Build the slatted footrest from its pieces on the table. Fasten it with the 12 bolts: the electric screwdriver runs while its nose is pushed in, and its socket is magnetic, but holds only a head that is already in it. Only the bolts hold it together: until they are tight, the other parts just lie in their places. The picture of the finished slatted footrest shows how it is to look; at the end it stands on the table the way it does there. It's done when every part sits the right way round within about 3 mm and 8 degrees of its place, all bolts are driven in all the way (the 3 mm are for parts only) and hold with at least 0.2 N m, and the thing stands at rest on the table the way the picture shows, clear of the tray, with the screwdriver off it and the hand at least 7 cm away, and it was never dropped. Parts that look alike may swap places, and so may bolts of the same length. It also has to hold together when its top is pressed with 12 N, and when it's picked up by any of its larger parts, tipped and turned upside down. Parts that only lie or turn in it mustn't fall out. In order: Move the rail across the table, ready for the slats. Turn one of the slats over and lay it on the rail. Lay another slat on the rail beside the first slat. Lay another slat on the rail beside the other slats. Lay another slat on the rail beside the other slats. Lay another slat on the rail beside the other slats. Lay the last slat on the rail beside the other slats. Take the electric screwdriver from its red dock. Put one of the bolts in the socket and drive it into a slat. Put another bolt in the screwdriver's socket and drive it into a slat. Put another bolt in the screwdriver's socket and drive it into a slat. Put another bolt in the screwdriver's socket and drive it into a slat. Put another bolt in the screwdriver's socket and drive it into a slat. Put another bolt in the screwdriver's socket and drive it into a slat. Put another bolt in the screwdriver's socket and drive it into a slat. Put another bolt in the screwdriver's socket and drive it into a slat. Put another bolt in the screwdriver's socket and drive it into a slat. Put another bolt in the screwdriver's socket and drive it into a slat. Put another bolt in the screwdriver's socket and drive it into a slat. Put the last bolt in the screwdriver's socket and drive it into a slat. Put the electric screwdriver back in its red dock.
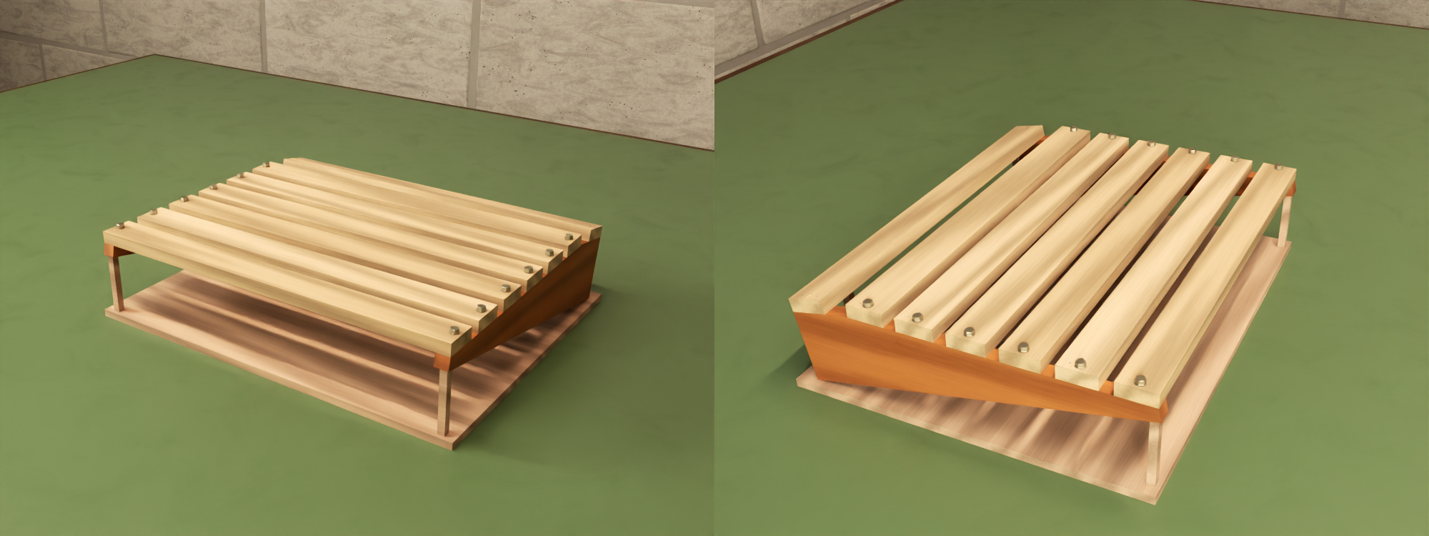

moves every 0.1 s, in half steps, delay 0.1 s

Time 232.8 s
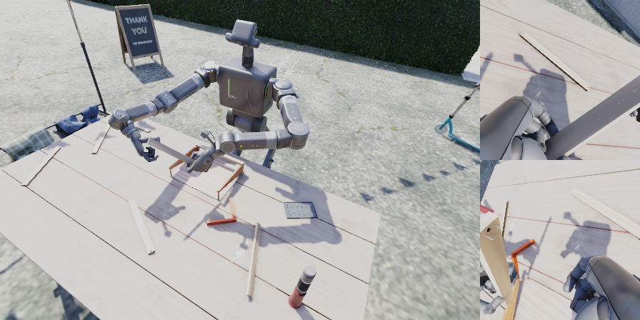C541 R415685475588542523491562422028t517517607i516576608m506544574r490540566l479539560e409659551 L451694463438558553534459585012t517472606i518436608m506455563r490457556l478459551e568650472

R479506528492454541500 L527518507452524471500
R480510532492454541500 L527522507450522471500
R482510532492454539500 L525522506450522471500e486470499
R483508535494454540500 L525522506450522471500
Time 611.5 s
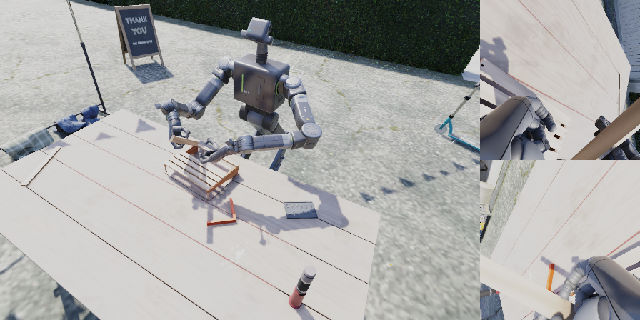C541 R447676481580504441459576449012t518528607i518565608m506545563r490543556l478542551e440694589 L462685481419502559540427556027t516482606i516424607m506456574r490460566l479461560e587663487

hold
R500496502500502500500
hold
hold
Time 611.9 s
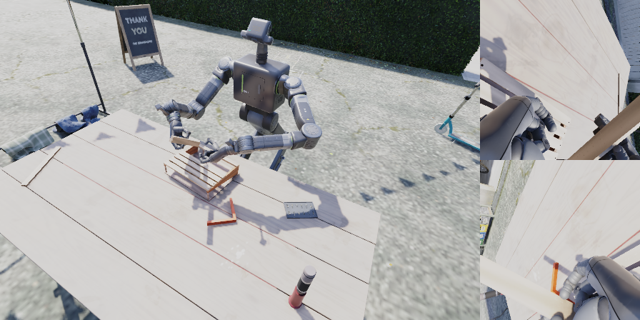C541 R447676480580503440459576450012t518528607i518565608m506545563r490543556l478542551e440694589 L462685480420502559540427556027t516482606i516424607m506456574r490460566l479461560e587663487

hold
hold
hold
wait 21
R501496502497502495500t499505497e497502505 L507498498
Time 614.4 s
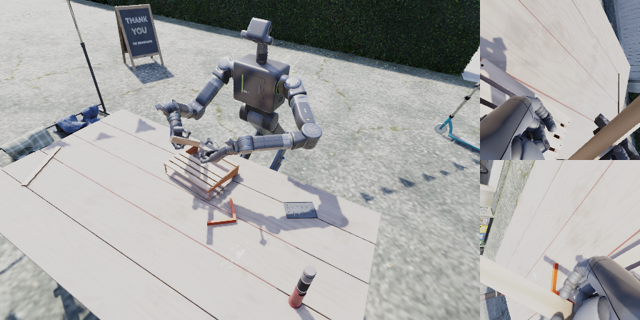C541 R447676480580503440459576450012t518528607i518565608m506545563r490543556l478542551e440694589 L462685480420502559540427556027t516482606i516424607m506456574r490460566l479461560e587663487

R501496502494506492500e495506513 L512498495500498500500
R503498505491510487500e499516522 L516498494
R505500505488514483500 L513498497
R505500505486516480500e510526527
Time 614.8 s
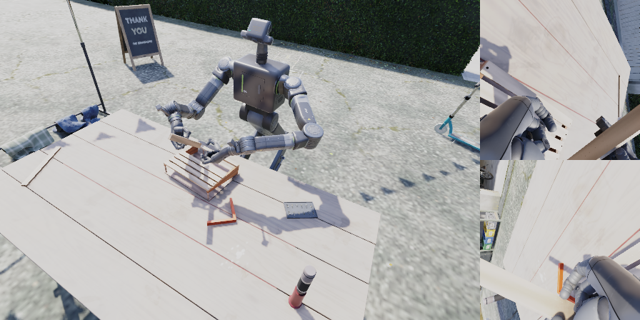C541 R447675480577495436462577449012t517528607i518565608m506545563r490543556l478542551e439695592 L464685479419502559539427556027t516482606i516424607m506456574r490460566l479461560e589663488

R503498503486516482500e506522526 L499498504
R501498502489512487500 L492498508
R501500502492506490500 L489498510
R501498502
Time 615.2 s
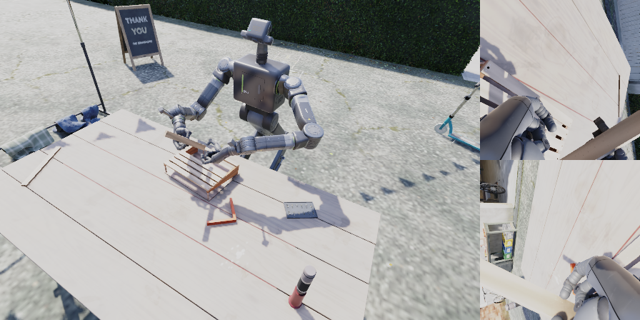C541 R448675480569481430466576445012t517528607i518565608m506545563r490543556l478542551e442701597 L463685480419502559539427556027t516482606i516424607m506456574r490460566l479461560e589663488

hold
hold
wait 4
R500498502500502500500
hold
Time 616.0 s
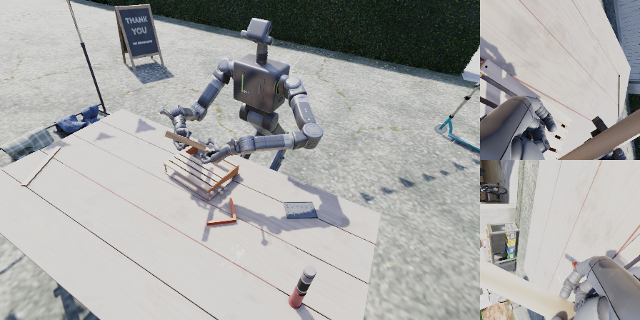C541 R448675480568480430466576445012t517528607i518565608m506545563r490543556l478542551e442701597 L463685480419502559539427556027t516482606i516424607m506456574r490460566l479461560e588663487

hold
hold
R501498504
hold
hold
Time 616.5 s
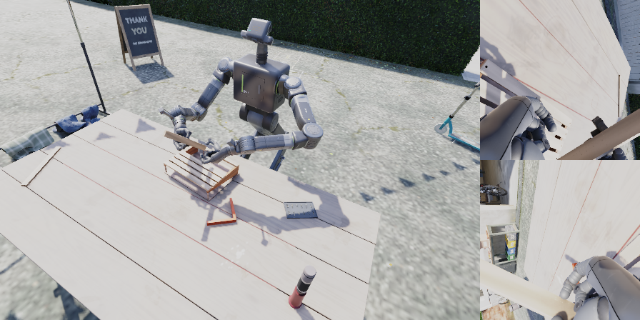C541 R448675480568480429466576445012t517528607i518565608m506545563r490543556l478542551e442701597 L463685480419502559539427556027t516482606i516424607m506456574r490460566l479461560e588663487

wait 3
Rt501505498
hold
hold
Rt500505497
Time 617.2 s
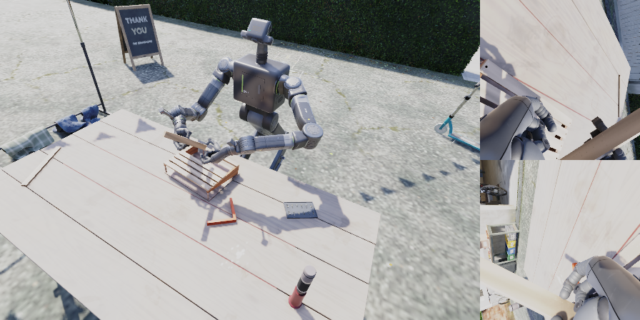C541 R448675480568480429466577445012t518528607i518565608m506545563r490543556l478542551e442701597 L463685480419502559539427556027t516482606i516424607m506456574r490460566l479461560e588663487

hold
hold
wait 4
L499498504
L494498507
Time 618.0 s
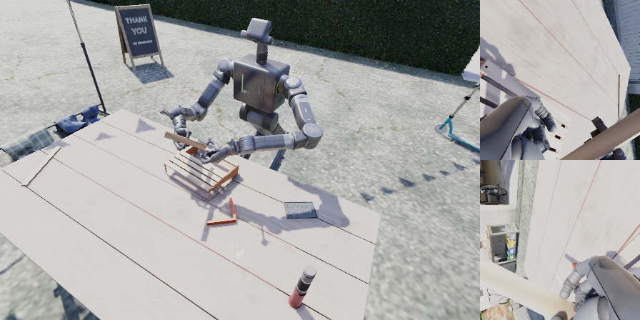C541 R448675480568480429466576445012t517528607i518565608m506545563r490543556l478542551e442701597 L463685480419502559539427556027t516482606i516424607m506456574r490460566l479461560e588663487

L489498512
L479496517498498501500
L471498524497498503500
L464498528
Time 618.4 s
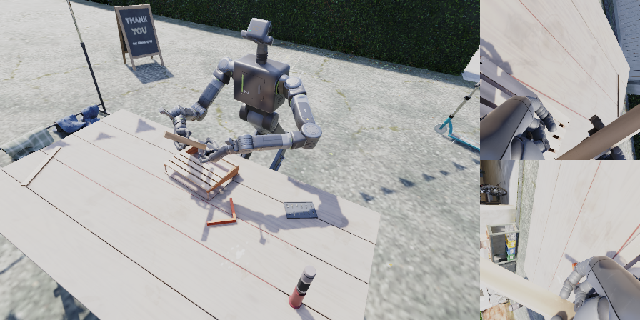C541 R448675480568480429466576445012t517528607i518565608m506545563r490543556l478542551e442701597 L459685482419502558539428557027t516482606i516424607m506456574r490460566l479461560e586663487

L462498528497500503500e468492496
L462496528
L467498525
L474498522
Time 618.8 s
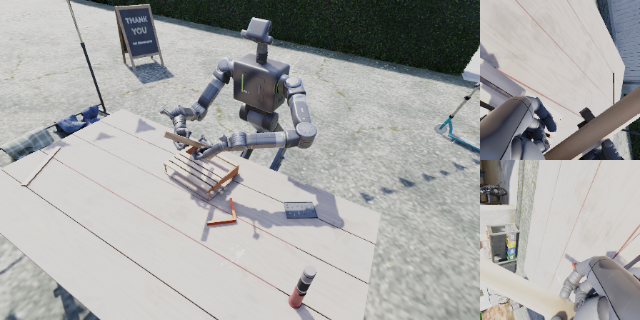C541 R448675480568480429466576445012t517528607i518565608m506545563r490543556l478542551e442701597 L452685487419501558541429558027t516482606i516424607m506456574r490460566l479461560e580662486

L480496516500498500500
L487498511
L492498508
hold
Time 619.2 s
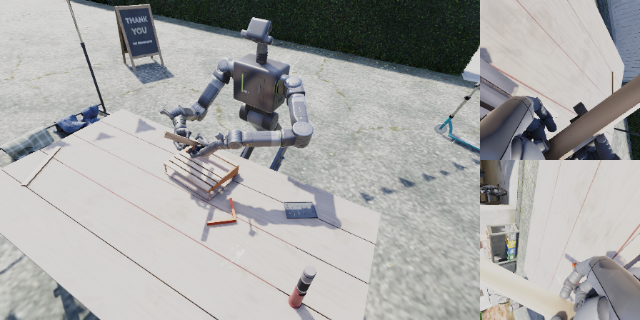C541 R448675480568480429466577445012t517528607i518565608m506545563r490543556l478542551e442701597 L449685490418501557540429558027t516482606i516424607m506456574r490460566l479461560e577661486

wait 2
Lt501497500i500503500
Lt501495500i500505500
hold
Li500504500
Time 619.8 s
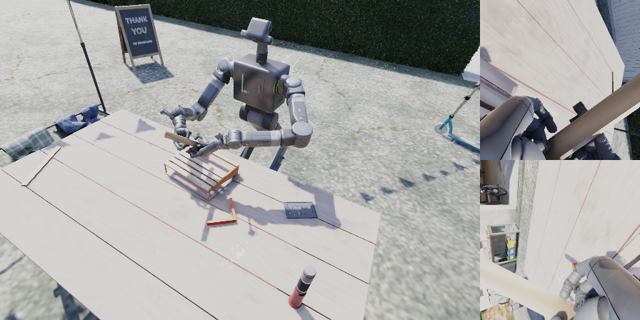C541 R448675480568480429466576445012t517528607i518565608m506545563r490543556l478542551e442701597 L449685490418501557540429558022t517479606i517427607m506456574r490460566l479461560e577661486

hold
Lt500499500
Lt500499500
Lt500501500i500501500
Lt500498499i501504499m500500499r500500498l500499498
Lt500495498i501507498m500500497r500500497l500500497
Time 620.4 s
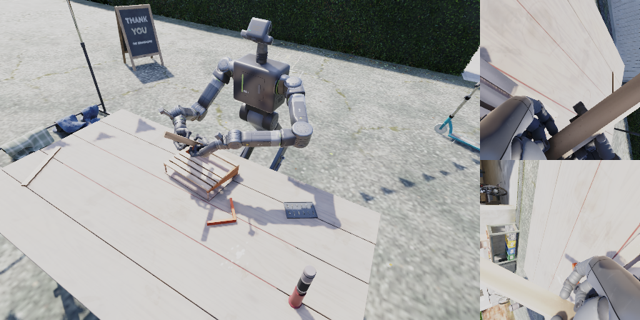C541 R448675480568480429466576445012t517528607i518565608m506545563r490543556l478542551e442701597 L449685490418501557540429558019t517477606i517430607m506456574r490460566l479461560e577661486

Lt501491498i502509497r500500497
Lt501492498i501507498m500500497r500500497l501500497
Lt501493498i501506498m500500497r500500497
Lt501493498i501506498m500500497r500500497l501499497
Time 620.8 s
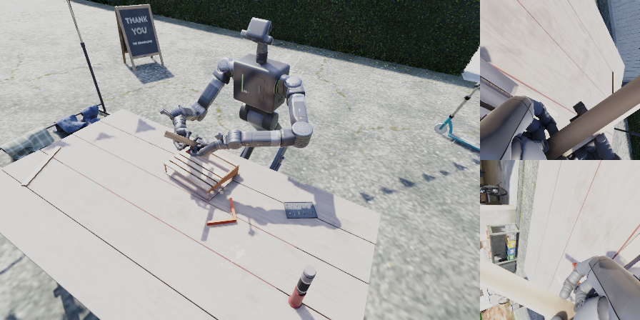C541 R448675480568480429466576445012t517528606i518565608m506545563r490543556l478542551e442701597 L449685490418501557540429558011t517472605i518436606m506456570r490460562l479461556e577661486

Lt501493498i501507498m500500497r500500497
Lt501492498i501508498m500500497r500500497l500500498
Rt500505498 Lm500500497l500500498
Lm500500497r500499498
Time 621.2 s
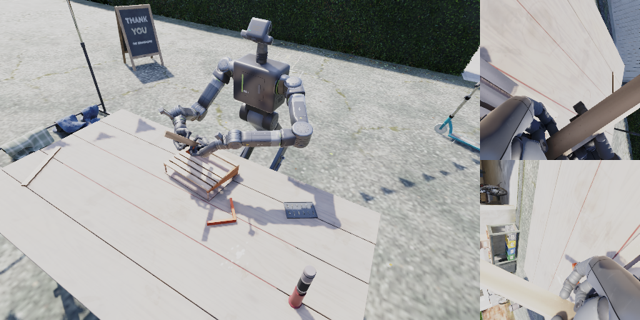C541 R448675480568480429466576445012t517528606i518565608m506545563r490543556l478542551e442701597 L449685490418501557540429558011t517472606i518436607m506456566r490460559l479460553e577661486

Lm500500497l500499499
Ri501493496 Lm500499498r499499498l500499499
Lr499499499
Lm500499499l500499499
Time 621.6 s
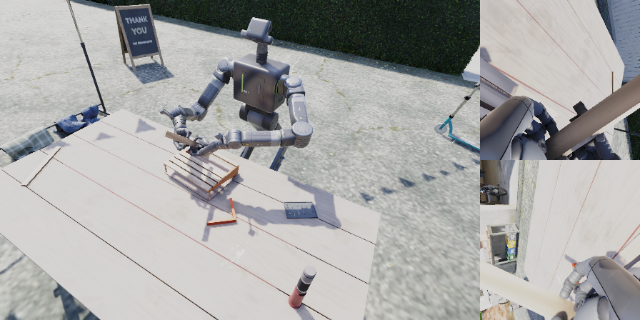C541 R448675480568480429466576445012t517528607i518565608m506545563r490543556l478542551e442701597 L449685490418501557540429558011t517472606i518435607m506456563r490459557l479459552e577661486

Lr500498499
Ri501493497 Ll500499499
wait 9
Rt501505498
hold
hold
hold
hold
hold
hold
Li502509496
hold
hold
Li501509496
hold
hold
Rt500503499i500496499 Lt500493497
Rt500501500i500499500
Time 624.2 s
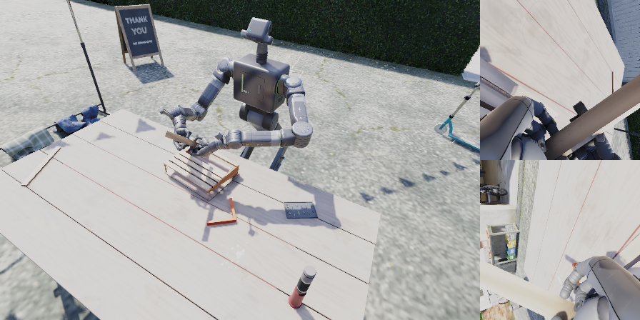C541 R448675480568480429466576445012t517528607i518565608m506545563r490543556l478542551e442701597 L449685490418501557540429558011t517472606i518436607m506455563r490457556l478458551e577661486

Rt500499500i500501500
Rt500498500i500502500 Lt501493497
Rt500497500i500503500
Rt500497500i500503500
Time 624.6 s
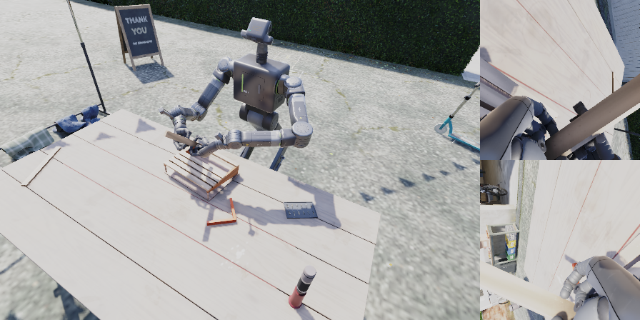C541 R448675480568480429466576445013t517528607i518566608m506545563r490543556l478542551e442701597 L449685490418501557540429558011t517471606i518435607m506455563r490457556l478458551e577661486

hold
hold
Rt499496500i499504500m500499502r500499502l500499501
Rt499494500i499505500m500499506
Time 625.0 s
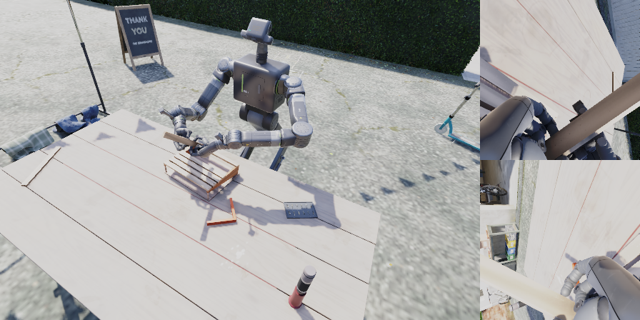C541 R448675480568480429466576445018t517525607i518569608m506545563r490543556l478542551e442701597 L449685490418501557540429558011t517472606i518435607m506455563r490457556l478458551e577661486

Rr500498506l501498505
Rm500500506r500499504l501499504
Rm500500506
Rr500500502l501499503
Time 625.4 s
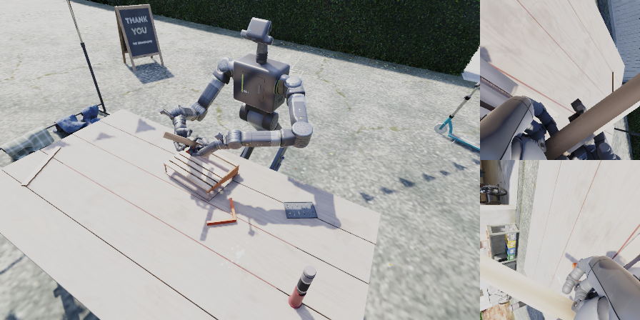C541 R448675480568480429466576445025t516519607i517574608m506544569r490541561l479540555e442701597 L449685490418501557540429558011t517472606i518435607m506455563r490457556l478458551e577661486

R499498504t500498500i499502500m500500503
R497500505r500500502
R490502514t500499500m500500501r500500502l500500502
R480506524r500500502
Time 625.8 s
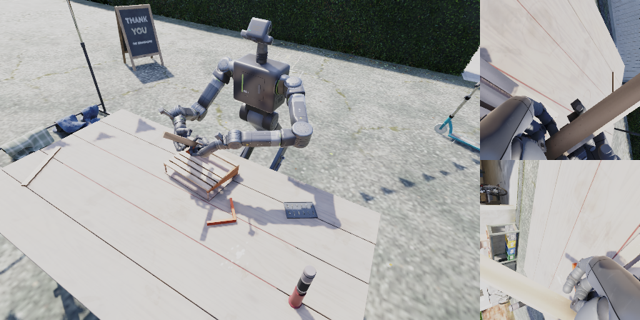C541 R447675480568480429466576445027t516517607i516576608m506544574r490541564l479538558e442701598 L449685490418501557540429558011t517472606i518435607m506455563r490457556l478458551e577661486

R471508534500498502500r500500502
R463510542499496504500 Lt500493497
R458512543500490508500 L501498502498500500500
R459512541502482517500
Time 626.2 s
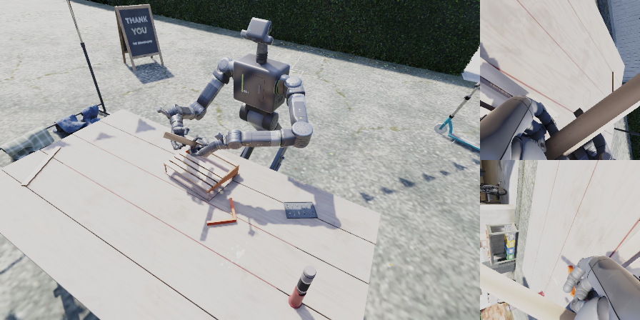C541 R441677487569481431465576445027t516517607i516576608m506544574r490541566l479539559e439702604 L449685490418501557540429558011t517472606i518435607m506455563r490457556l478458551e577661486

R464506536502474525500 L503500503492504498500
R467504533502464533500 L510504502485506492500
R470502528501458537500 L516506502476510488500
R473502526502456542500 L524510504465514483500
